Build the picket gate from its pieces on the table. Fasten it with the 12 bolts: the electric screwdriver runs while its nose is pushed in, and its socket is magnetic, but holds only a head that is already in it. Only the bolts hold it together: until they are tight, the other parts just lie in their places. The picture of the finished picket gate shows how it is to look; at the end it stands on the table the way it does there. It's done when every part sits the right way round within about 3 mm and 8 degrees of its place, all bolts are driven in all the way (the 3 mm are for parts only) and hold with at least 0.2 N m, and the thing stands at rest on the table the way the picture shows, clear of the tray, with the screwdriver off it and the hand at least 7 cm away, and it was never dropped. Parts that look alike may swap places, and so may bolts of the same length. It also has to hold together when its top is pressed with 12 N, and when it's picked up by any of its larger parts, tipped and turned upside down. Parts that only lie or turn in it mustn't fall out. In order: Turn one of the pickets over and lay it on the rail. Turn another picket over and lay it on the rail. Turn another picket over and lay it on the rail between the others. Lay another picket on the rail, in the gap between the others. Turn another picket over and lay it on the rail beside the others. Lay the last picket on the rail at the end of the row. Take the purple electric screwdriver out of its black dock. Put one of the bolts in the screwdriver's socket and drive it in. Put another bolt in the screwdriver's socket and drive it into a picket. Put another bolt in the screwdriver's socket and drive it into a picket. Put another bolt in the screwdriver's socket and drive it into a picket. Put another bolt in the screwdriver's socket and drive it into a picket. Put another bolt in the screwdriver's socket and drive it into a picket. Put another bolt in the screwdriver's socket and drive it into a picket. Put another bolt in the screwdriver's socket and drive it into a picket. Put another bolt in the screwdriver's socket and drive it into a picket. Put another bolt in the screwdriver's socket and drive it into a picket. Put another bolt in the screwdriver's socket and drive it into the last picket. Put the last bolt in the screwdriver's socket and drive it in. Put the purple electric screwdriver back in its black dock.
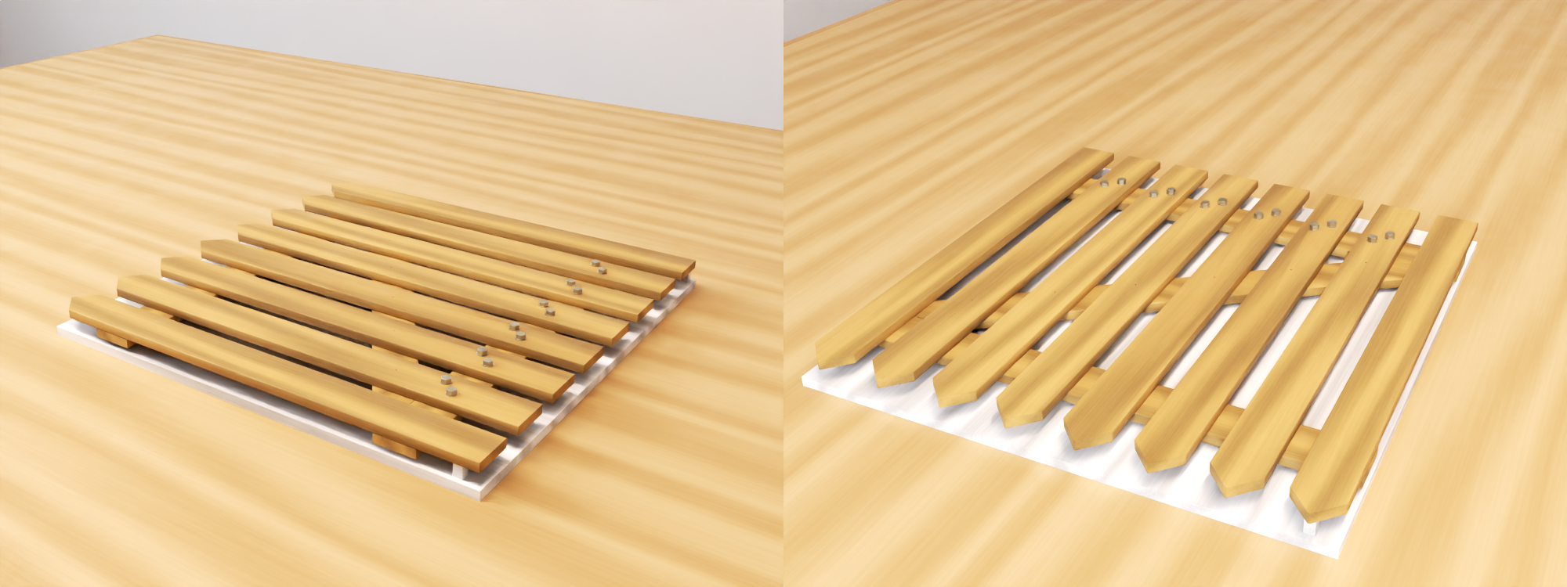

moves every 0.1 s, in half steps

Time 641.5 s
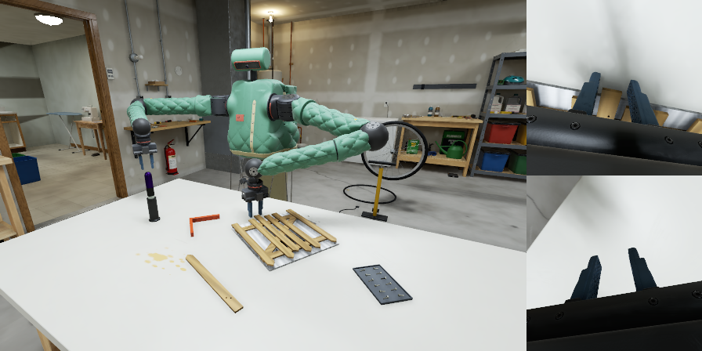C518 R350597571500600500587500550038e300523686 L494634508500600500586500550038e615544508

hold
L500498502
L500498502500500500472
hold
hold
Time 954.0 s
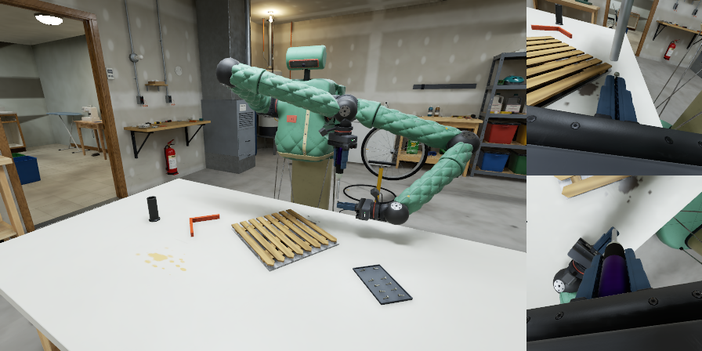C518 R579573491499600499456500590030e468481540 L581614493413506550550499587002e723555528

R503500505
R507504507
R508508510
R508508510
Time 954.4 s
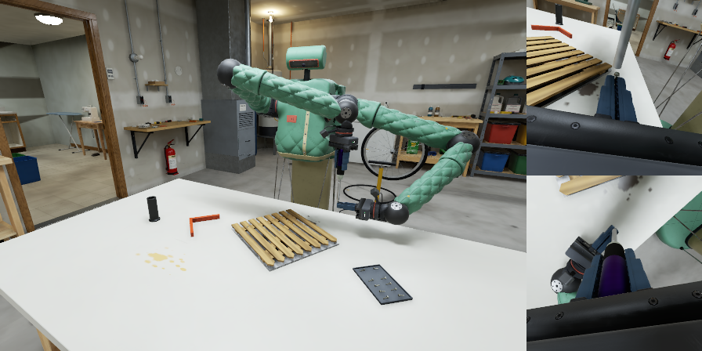C518 R581575492499600500456500590030e469482539 L581614493413506550550499587002e723555528

R503508505 L500496502
R500506502
R499504504
R499504504
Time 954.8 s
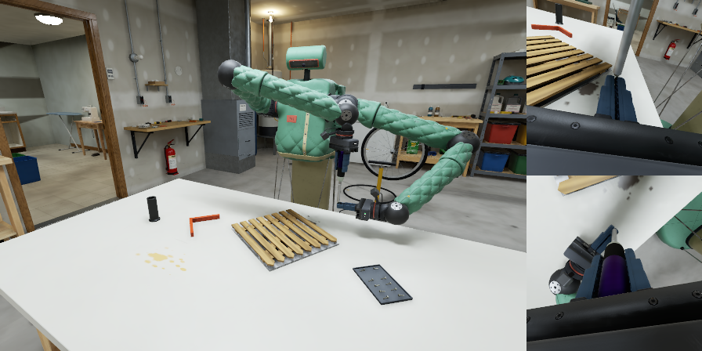C518 R581577492499600499456500590030e469483539 L581614493413506550550499587002e723555528

R499506504
R499508504
R499508504
R499508504
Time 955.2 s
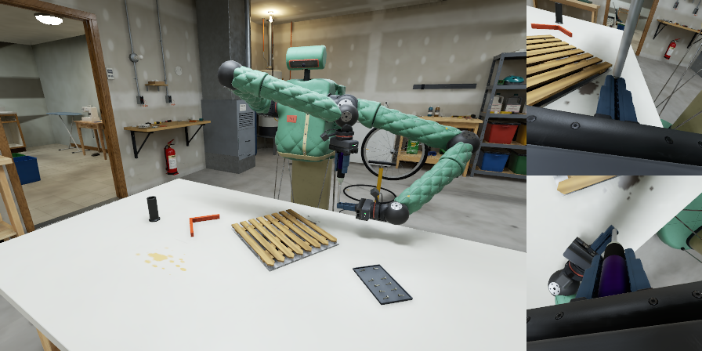C518 R581578492499600499456500590030e469484538 L581614493413506550550499587002e723555528

R499506504
hold
hold
hold
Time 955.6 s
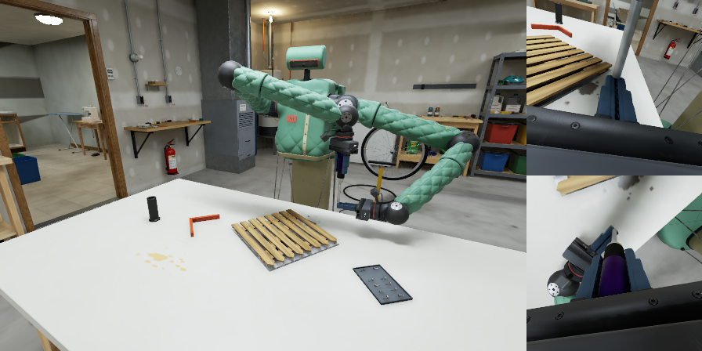C518 R581579492499600499456500590030e470484538 L581614493413506550550499587002e723555528

hold
hold
L500494502502500502506
hold
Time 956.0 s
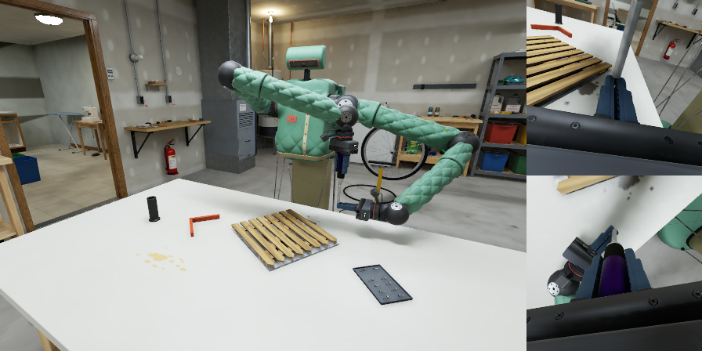C518 R581579492499600499455500590030e470484538 L581614493413506550550499587003e723555528

hold
hold
hold
hold
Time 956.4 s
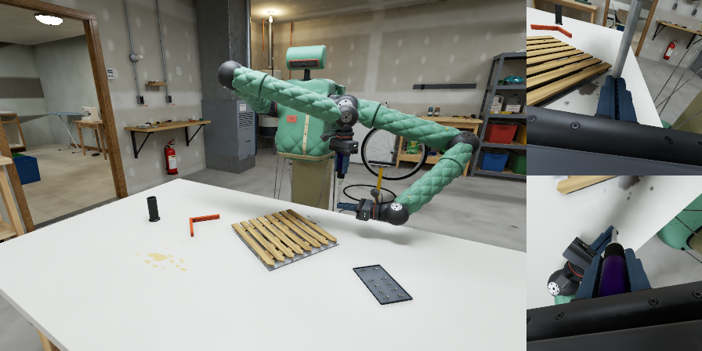C518 R581579492499600499456500590030e469484538 L581614493413505550550499587002e723555528

hold
hold
hold
hold
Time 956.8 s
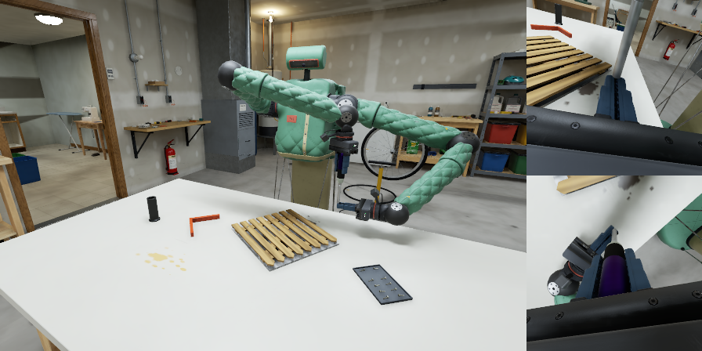C518 R581579492499600499455500590030e470484538 L581614493414505550550499587002e723555528

hold
hold
hold
hold
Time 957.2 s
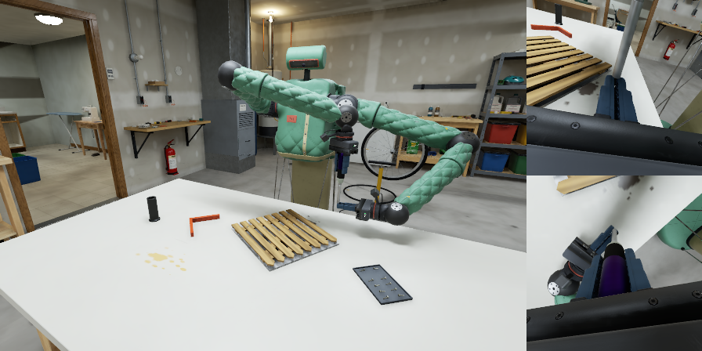C518 R581579492499600499456500590030e469484538 L581614493413505550550499587003e723555528

hold
hold
hold
hold
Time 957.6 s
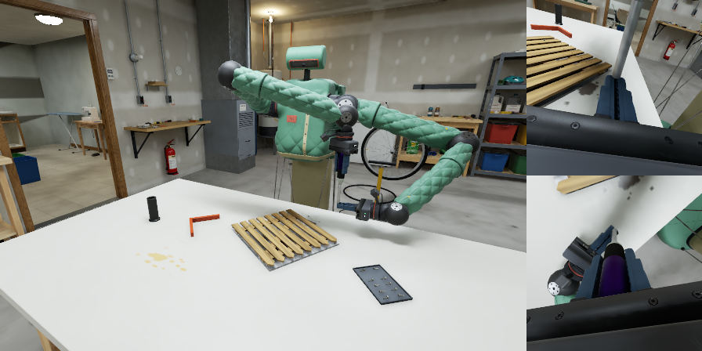C518 R581579492499600499456500590030e469484538 L581614493414505550550499587003e723555528

hold
hold
hold
hold
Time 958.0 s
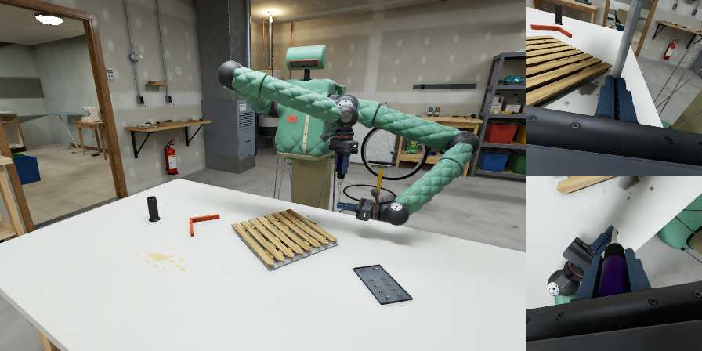C518 R581579492499600499456500590030e469484538 L581614493413505550550499587003e723555528

hold
hold
hold
hold
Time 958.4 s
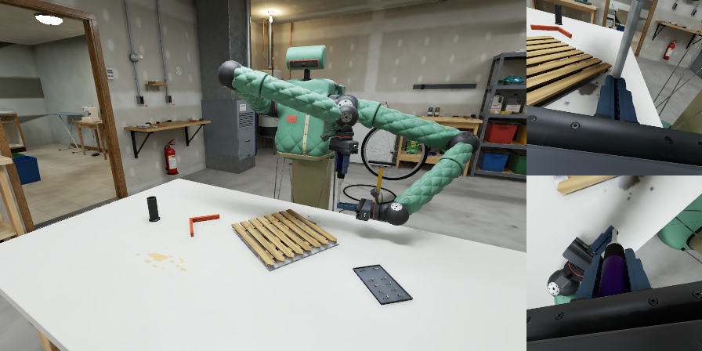C518 R581579492499600499456500590030e470484538 L581614493414505550550499587003e723555528

hold
hold
hold
hold
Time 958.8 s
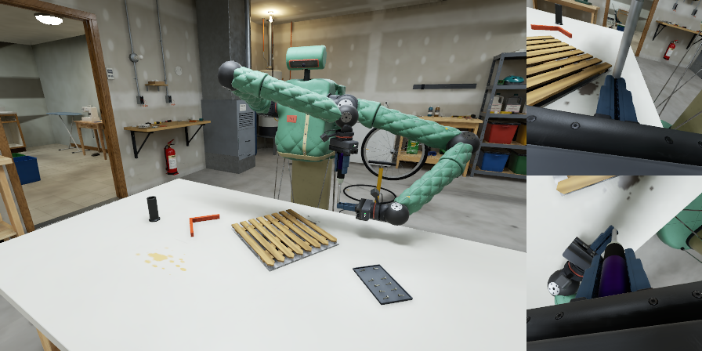C518 R581579492499600500456500590030e469484538 L581614493413506550550499587003e723555528

R499502504500500500500
hold
hold
hold
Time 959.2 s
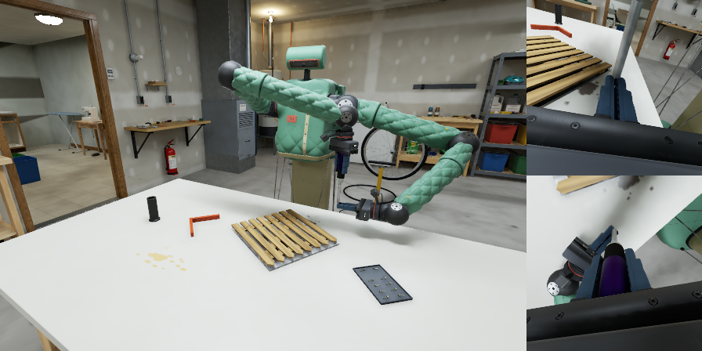C518 R581579492499600500455500589030e469484538 L581614493413506550550499587003e723555528

hold
hold
hold
hold
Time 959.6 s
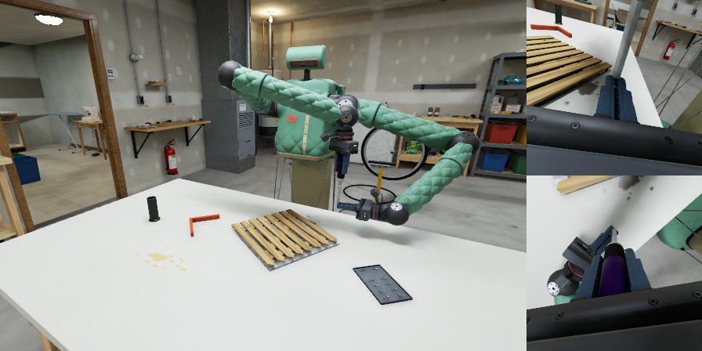C518 R581579492499600499455500589030e470484538 L581614493414506550550499587003e723555528

hold
hold
hold
hold
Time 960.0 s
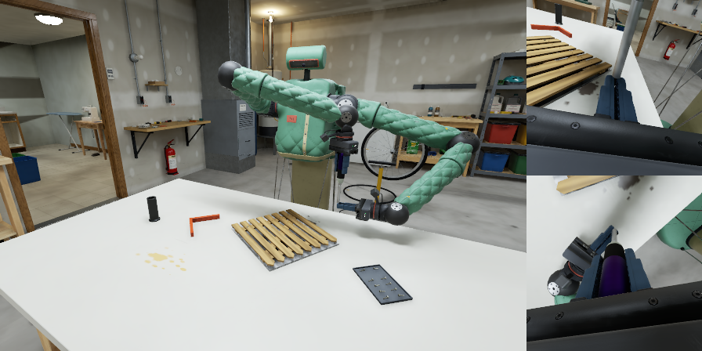C518 R581579492499600500455500590030e469484538 L581614493413506550550499587003e723555528

hold
hold
hold
hold
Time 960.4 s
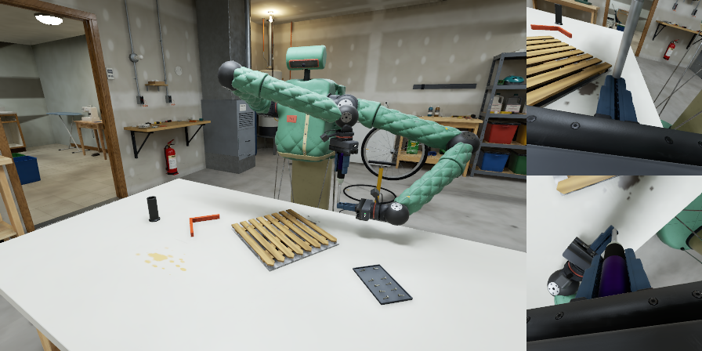C518 R581579492499600500455500590030e469484538 L581614493413505550550499587002e723555528

hold
hold
hold
R499502504
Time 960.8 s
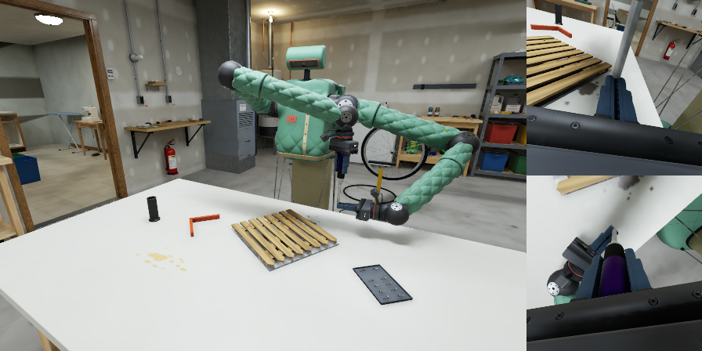C518 R581579492499600500455500589030e470484538 L581614493414505550550499587003e723555528

hold
hold
hold
hold
